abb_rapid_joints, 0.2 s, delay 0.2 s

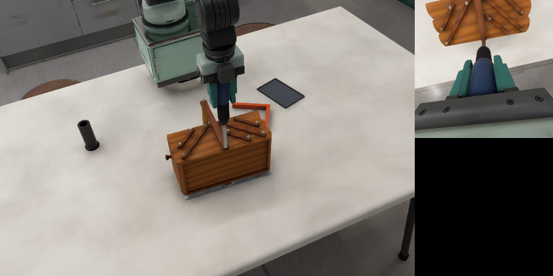R joints 3 38 -1 75 0 66 1, 568 -66 328, 1 0 -100, 8 100 0, 34. Camera 1240 -337 920, -67 22 -70, 39 92 -8
MoveAbsJ [3.0,38.1,-1.0,75.1,0.4,66.5,0.8], vmax, fine, tool0;
g_MoveTo 34.2;

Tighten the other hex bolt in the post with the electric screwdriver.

MoveAbsJ [2.5,29.1,-1.1,88.0,0.1,62.4,1.2], vmax, fine, tool0;
g_MoveTo 0.5;
